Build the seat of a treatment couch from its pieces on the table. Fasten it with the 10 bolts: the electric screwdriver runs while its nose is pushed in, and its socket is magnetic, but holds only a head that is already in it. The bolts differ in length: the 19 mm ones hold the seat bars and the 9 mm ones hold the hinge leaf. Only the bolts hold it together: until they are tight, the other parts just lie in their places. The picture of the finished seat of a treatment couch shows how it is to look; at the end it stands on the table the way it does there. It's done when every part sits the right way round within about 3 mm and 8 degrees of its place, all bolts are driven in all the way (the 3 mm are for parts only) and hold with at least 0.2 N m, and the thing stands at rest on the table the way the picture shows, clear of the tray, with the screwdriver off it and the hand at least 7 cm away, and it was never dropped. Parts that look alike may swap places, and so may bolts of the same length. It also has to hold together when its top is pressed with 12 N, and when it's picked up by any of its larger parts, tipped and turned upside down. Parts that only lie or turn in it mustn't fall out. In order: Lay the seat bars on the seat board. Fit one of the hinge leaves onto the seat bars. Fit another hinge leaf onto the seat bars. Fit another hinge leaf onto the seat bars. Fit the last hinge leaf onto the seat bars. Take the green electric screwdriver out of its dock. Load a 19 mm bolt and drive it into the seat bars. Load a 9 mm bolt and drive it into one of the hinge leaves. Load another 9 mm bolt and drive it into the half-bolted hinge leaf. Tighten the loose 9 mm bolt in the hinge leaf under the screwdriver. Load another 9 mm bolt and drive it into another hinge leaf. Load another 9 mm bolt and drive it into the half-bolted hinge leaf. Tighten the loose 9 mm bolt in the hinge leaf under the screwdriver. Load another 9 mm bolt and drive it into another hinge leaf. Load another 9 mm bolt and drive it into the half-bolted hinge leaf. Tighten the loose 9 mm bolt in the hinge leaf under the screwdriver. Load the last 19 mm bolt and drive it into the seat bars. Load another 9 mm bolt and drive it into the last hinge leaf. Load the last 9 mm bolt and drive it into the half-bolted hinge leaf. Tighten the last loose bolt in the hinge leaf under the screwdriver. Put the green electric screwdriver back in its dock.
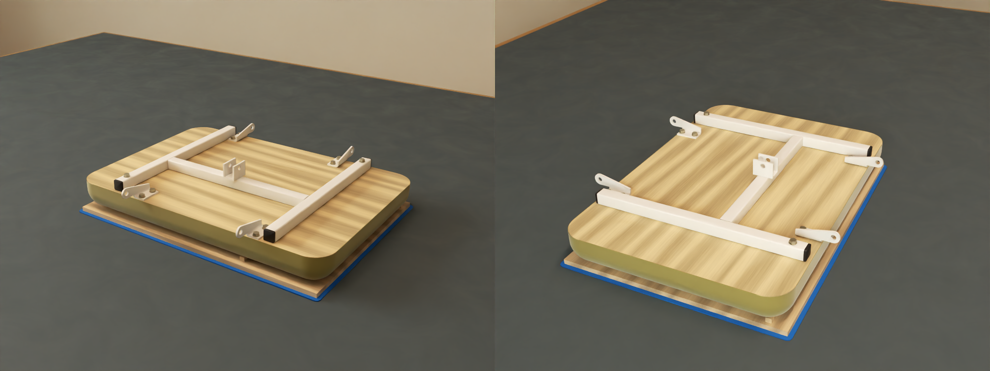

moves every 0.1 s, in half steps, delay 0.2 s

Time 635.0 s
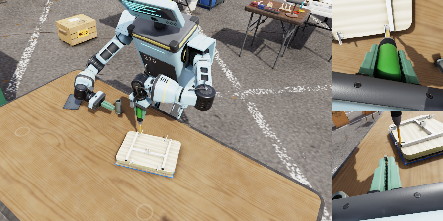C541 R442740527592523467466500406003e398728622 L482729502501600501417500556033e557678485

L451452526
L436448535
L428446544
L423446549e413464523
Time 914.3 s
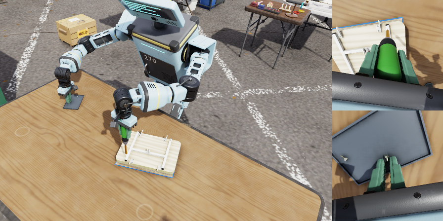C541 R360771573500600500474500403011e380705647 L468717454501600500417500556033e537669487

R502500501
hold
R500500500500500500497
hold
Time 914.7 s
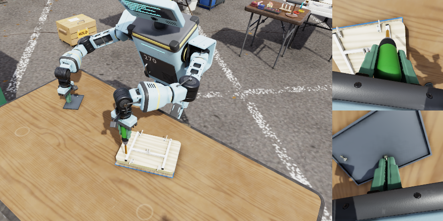C541 R360771573500600500474500403003e380705647 L468717454501600500417500556033e537669487

R500500500500500500505
R500500500500500500504
hold
hold
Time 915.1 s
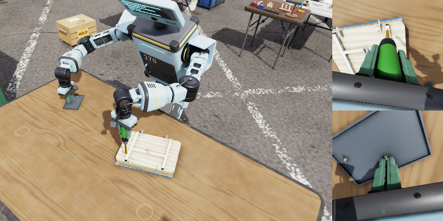C541 R361771573500600500474500403003e380705647 L468717454501600500417500556033e537669487

hold
R500500500500500500505
hold
hold
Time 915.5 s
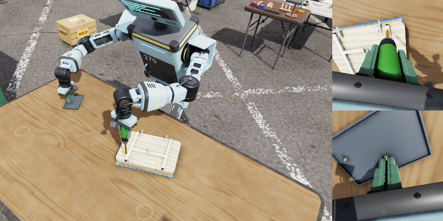C541 R360771573500600500474500403004e380705647 L468717454501600500417500556033e537669487

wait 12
R500500500500500500504
R500500500500500500504
R500500500500500500504
hold
R500500500500500500497
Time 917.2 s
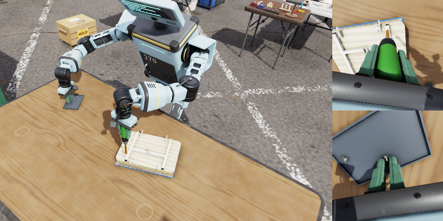C541 R360771573500600500474500403009e380705647 L468717454501600500417500556033e537669487

hold
hold
hold
hold
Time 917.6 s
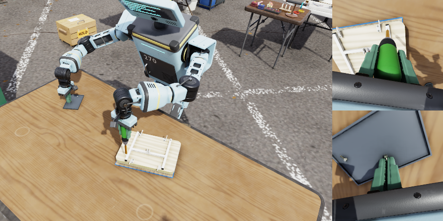C541 R360771573500600500474500403002e380705647 L468717454501600500417500556033e537669487

hold
hold
hold
hold
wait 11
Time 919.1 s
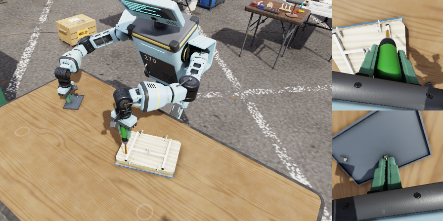C541 R360771573500600500474500403003e380705647 L468717454501600500417500556033e537669487

hold
hold
hold
hold
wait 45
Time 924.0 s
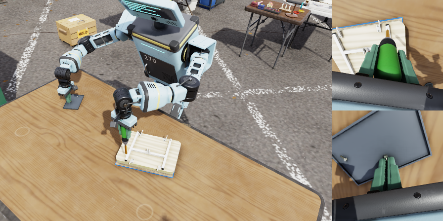C541 R360771573500600500474500403003e380705647 L468717454501600500417500556033e537669487

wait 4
L499500502
L500506504
L500512504
L501518503
L501516503
L501510503
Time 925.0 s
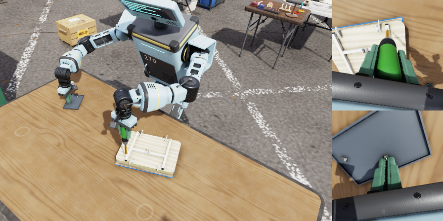C541 R360771573500600500474500403003e380705647 L468720455501600500417500556033e538670487

L502504501
hold
L500500500
L500502500
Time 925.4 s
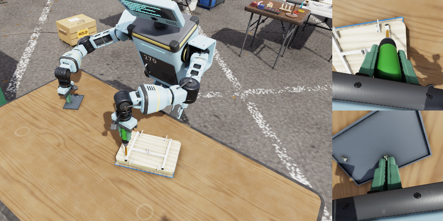C541 R360771573500600500474500403003e380705647 L468722455501600500417500556033e538671487

L502504501
L502504501
L500502500
hold
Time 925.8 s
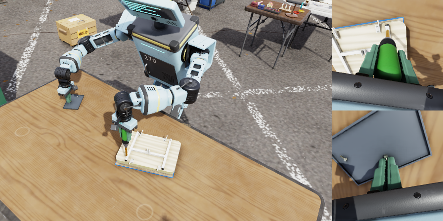C541 R360771573500600500474500403003e380705647 L469723455501600500417500557033e538672487

hold
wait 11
R500492500 L500500500
R503480497498500499500 L502504501
R512462492496500494500 L502508501
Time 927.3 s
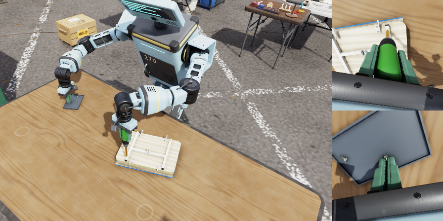C541 R360771573500600500474500403003e380705647 L469723455501600500417500556033e538672487

R525448487495500487500 L502510501
R548442476493500477500 L502510501
R569446463490502469500 L500508500
R585460452489502462500e500506480 L500510500
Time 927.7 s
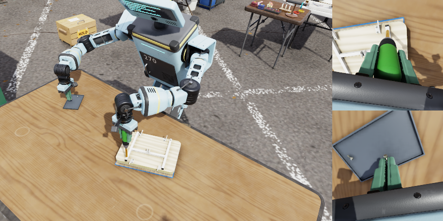C541 R365762571507600497474499403003e379703647 L469726455500600500417500556033e539673487

R594472446486502457500 L500512500e498500499
R597482445485504456500
R599488446485504454500 L500508500
R599490441485502454500
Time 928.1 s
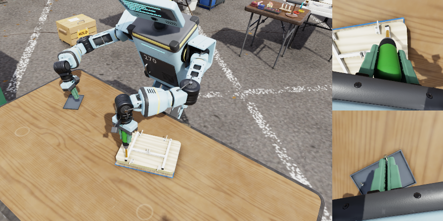C541 R381754562532594489473498404003e380705643 L469726455500600500417500557033e539673487

R597486436485502454500
R594482441485502454500
R593476445485502456500 L500510500
R593472445486502457500
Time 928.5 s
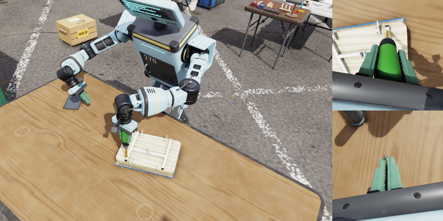C541 R406751547565573478469498405003e386716634 L469726455501600500417500556033e538673487

R589466443486502457500 L500510500
R588466445488502458500
R586470451489502460500
R574478456490502469500e537530471
